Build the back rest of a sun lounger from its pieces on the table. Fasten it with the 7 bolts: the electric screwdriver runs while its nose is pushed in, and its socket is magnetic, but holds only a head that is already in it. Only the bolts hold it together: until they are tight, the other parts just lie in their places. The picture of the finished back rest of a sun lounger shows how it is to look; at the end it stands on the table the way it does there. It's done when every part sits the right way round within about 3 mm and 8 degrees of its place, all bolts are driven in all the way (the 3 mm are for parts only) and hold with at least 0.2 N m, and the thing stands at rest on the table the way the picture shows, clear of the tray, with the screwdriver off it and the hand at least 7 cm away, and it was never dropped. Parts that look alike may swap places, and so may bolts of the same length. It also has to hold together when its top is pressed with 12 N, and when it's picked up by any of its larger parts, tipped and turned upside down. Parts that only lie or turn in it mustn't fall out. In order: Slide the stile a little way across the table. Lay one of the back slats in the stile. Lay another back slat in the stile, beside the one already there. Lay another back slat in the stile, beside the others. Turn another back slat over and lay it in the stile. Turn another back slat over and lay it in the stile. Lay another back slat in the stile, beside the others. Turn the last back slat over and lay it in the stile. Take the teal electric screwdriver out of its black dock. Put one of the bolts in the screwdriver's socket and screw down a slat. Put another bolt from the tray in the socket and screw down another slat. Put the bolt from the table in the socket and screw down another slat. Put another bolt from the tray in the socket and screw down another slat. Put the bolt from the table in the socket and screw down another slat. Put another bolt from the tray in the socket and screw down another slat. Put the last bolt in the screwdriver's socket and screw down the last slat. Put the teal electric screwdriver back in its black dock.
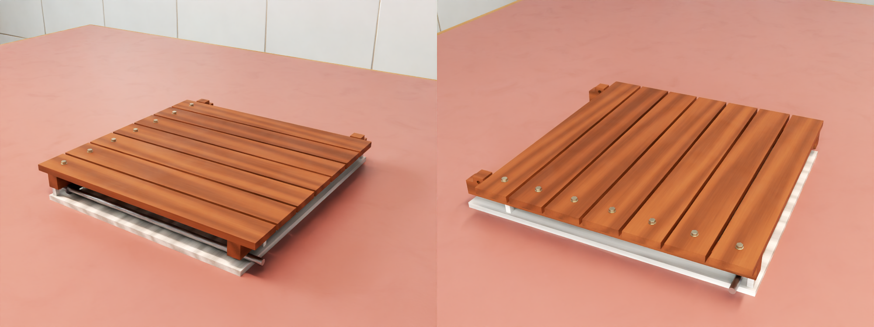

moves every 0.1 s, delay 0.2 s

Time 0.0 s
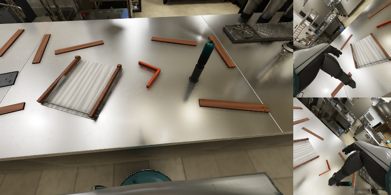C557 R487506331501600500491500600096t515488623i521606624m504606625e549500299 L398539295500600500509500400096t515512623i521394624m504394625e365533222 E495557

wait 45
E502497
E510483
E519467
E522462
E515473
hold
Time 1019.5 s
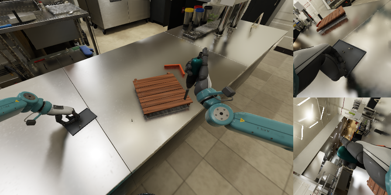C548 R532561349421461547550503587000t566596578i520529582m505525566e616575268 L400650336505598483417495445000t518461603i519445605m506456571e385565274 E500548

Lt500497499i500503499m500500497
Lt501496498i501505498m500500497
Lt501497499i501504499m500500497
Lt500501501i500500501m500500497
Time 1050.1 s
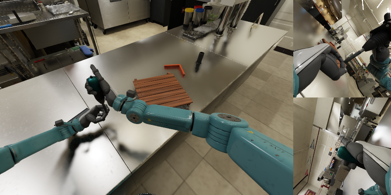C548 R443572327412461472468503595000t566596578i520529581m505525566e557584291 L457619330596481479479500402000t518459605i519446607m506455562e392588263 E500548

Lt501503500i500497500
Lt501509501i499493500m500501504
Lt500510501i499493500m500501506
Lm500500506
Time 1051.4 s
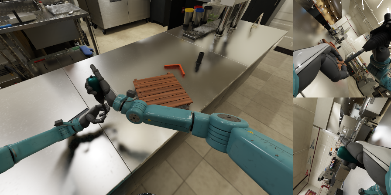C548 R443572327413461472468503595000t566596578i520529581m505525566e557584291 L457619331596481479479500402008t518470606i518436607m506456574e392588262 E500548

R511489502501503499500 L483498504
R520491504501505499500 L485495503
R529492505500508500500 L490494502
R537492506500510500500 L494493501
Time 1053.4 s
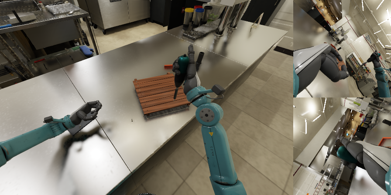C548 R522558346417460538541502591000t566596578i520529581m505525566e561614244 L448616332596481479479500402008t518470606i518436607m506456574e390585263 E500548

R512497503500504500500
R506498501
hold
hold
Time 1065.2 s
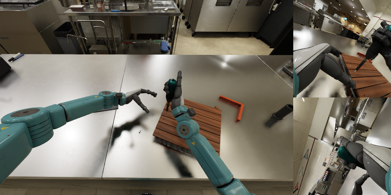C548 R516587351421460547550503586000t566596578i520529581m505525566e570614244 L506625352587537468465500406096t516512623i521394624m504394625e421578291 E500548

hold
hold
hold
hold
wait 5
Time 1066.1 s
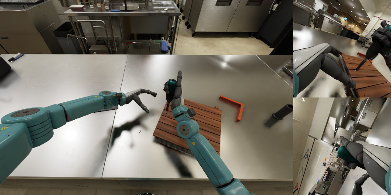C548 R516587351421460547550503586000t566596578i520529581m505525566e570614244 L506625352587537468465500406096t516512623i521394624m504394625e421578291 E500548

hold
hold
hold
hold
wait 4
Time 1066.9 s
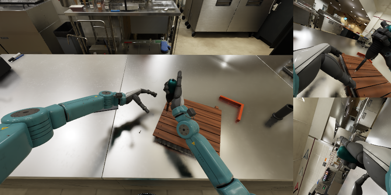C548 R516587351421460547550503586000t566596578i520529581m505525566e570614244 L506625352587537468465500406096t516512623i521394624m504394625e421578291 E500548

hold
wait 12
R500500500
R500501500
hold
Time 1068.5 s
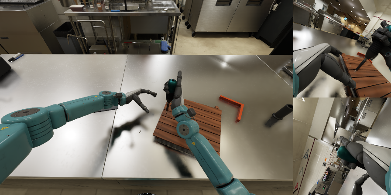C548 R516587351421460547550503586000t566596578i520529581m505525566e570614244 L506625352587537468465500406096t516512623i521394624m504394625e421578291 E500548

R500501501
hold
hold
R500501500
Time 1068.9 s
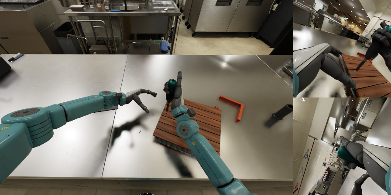C548 R516588352421460547550503586000t566596578i520529581m505525566e571614244 L506625352587537468465500406096t516512623i521394624m504394625e421578291 E500548

hold
R500501500
hold
R499501500
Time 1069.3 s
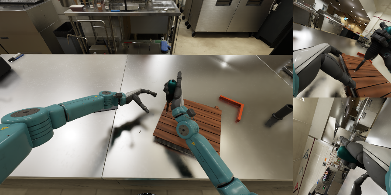C548 R516588352421460547550503587000t566596578i520529581m505525566e571613244 L506625352587537468465500406096t516512623i521394624m504394625e421578291 E500548

hold
R500501500
hold
R500501500
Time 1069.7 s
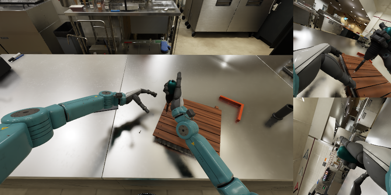C548 R516589352421460547550503586000t566596578i520529581m505525566e571613244 L506625352587537468465500406096t516512623i521394624m504394625e421578291 E500548

hold
R500501500
hold
R500501500
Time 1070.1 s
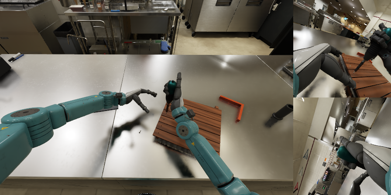C548 R516589352421460547550503586000t566596578i520529581m505525566e572613245 L506625352587537468465500406096t516512623i521394624m504394625e421578291 E500548

hold
R499501501
hold
R500501500
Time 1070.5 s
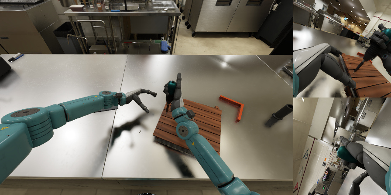C548 R516590352421460547550503586000t566596578i520529581m505525566e572613245 L506625352587537468465500406096t516512623i521394624m504394625e421578291 E500548

hold
hold
hold
hold
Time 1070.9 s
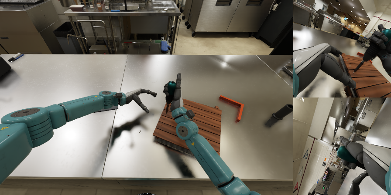C548 R516590352421460547550503586000t566596578i520529581m505525566e572613245 L506625352587537468465500406096t516512623i521394624m504394625e421578291 E500548

hold
hold
Re507498504
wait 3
L500499499500500499500t500490501i500505501m500505500
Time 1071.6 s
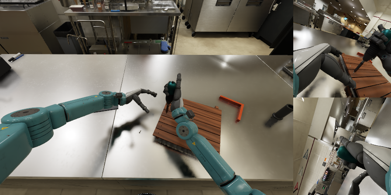C548 R516590352421460547550503586000t566596578i520529581m505525566e574613246 L506625352587537468465500406096t516512623i521394624m504394625e421578291 E500548

R500500500 L502497499499500497500t500484501i500510501m500511500
L504494499497500494500t499485501i500514501m500512500
R500501500 L507489498496500490500t499487500i500512500m500512500
R500501500 L509486496495500486500t500493500i500512500m500512500
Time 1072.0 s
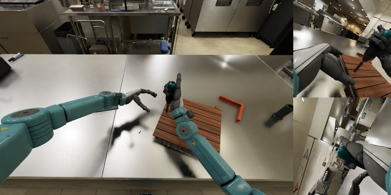C548 R516590352421460547550503586000t566596578i520529581m505525566e574613246 L506624352587536467465500406094t516507624i521398625m504397625e421579291 E500548

R500501500 L510486496494500484500t500494500i500504500m500511500
R499501500 L510486496494500484500i500505500m500505500
R499501500 L512486495494500484500t500496500i500502500m500499500
L513487495495499486500t501488500i500508500m500502500
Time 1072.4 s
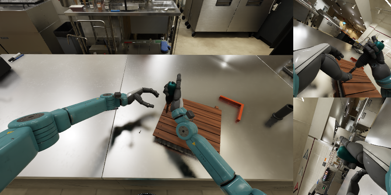C548 R516591352421460547550503586000t566596578i520529581m505525566e575612246 L510619351592519466465500406063t515492624i521414625m504413625e424582290 E500548

R500500500 L516490494496499490500t501479497i500513499m500506499
L518493493498500494500t500503500i500499500m500502500
L519496493i500495500
L518497494
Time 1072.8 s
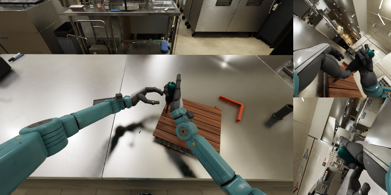C548 R516591352421460547550503586000t566596578i520529581m505525566e575612246 L516612349594495466466500406043t516479624i521423625m504418625e429586288 E500548

L515498494
L511498495t500494500i500505500m500505500
L507499497t500494500i500505500
L505500498t500494500i500505500m500505500
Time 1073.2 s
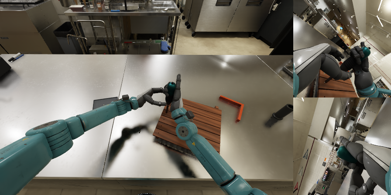C548 R516592352421460547550503586000t566596578i520529581m505525566e575612246 L523610346594493465465500406055t515488624i521418625m504418625e432588287 E500548

Lt500496500i500505500m500505500
Lt500496500i500505500m500505500
Lt500496500i500505500m500505500
Lt500496500i500505500m500505500
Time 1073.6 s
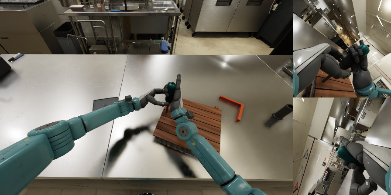C548 R516592352421460547550503586000t566596578i520529581m505525566e575612246 L526610345594493465465500406042t515481624i521424625m504424625e433588287 E500548

Lt500496500i500505500m500505500
Lt500496500i500500499m500505500
Lt499500500i500502500m500501500
Lt501487497i500510498m500504499
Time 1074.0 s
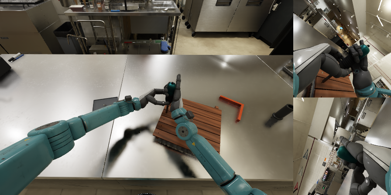C548 R516592352421460547550503586000t566596578i520529581m505525566e575612246 L526610345594493465465500406033t516478625i521429626m504430625e433588287 E500548

Lt502473492i499520495m500508497
Lt504463485i499526491m500513495
hold
Lt504464485i499527490m501514495
hold
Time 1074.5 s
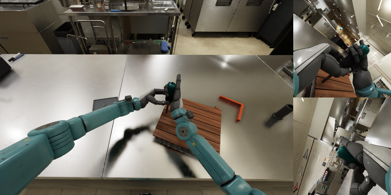C548 R516592352421460547550503586000t566596578i520529581m505525566e574612246 L526610345594493465465500406028t515474624i521431625m504432625e433588287 E500548

hold
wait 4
R500500500
R500502500
R500503500 L499501500
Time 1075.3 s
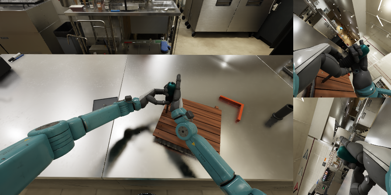C548 R516592352421460547550503586000t566596578i520529581m505525566e574612246 L526610345594493465465500406027t515474624i520431625m504432625e433588287 E500548

R500503500
hold
R500503500 L500500500t504464485
R501503500500500500500
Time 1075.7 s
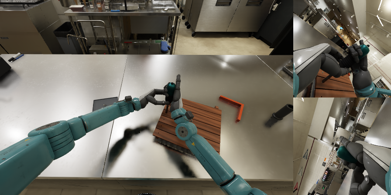C548 R516592352421460547550503586000t566596578i520529581m505525566e575612247 L526611345594493466465500406027t515474624i520431625m504432625e434588287 E500548

hold
R500503500
L499501500
hold
hold
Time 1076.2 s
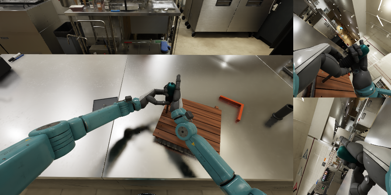C548 R516592352421461547551502586000t566596578i520529581m505525566e574612246 L526611345594493465465500406027t515474624i520431625m504432625e434588287 E500548

hold
hold
R501503500 L500501500
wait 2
L499501500
R500503500
L499502500
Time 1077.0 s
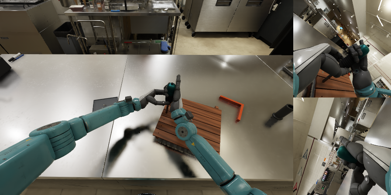C548 R516593352421461547551502586000t566596578i520529581m505525566e575612247 L526611346594493465465500406027t515474624i520431625m504432625e434588287 E500548

hold
L500501500
hold
R501503500
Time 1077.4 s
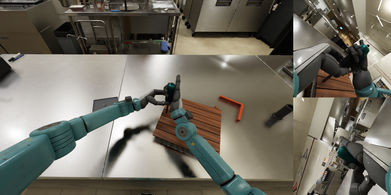C548 R516593352421461547551502586000t566596578i520529581m505525566e574612247 L526611346594493465465500406027t515474624i520431625m504432625e434588287 E500548

hold
R500503500 L499501500
hold
Lt503464485
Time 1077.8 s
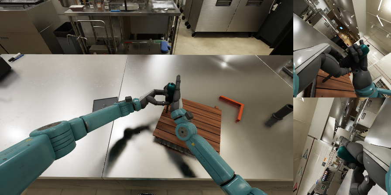C548 R516593352421461547551502586000t566596578i520529581m505525566e575612247 L526612345594493465465500406027t515474624i520431625m504432625e434588287 E500548

R501503500 L500501500
hold
hold
R500503500 L499501500
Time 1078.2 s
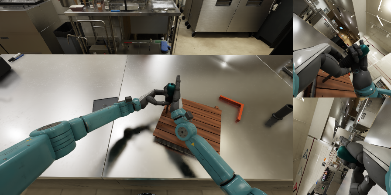C548 R516593352421461547551502586000t566596578i520529581m505525566e575612247 L526612345594493465465500406027t515474624i520431625m504432625e434589287 E500548

Lm500514494
hold
R501503500
hold
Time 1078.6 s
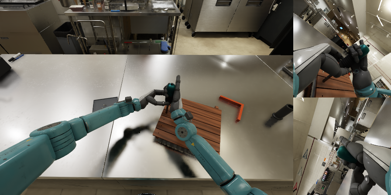C548 R516593352421461547551502586000t566596578i520529581m505525566e575612247 L526612345594493465465500406027t515474624i520431625m504432625e434589287 E500548

R501504500
hold
L500501500
hold
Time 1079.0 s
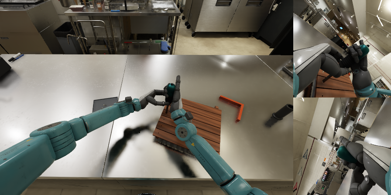C548 R516593352421461547551502586000t566596578i520529581m505525566e575612247 L526612345594493465465500406027t515474624i520431625m503432625e435589287 E500548

hold
hold
L499501500
hold
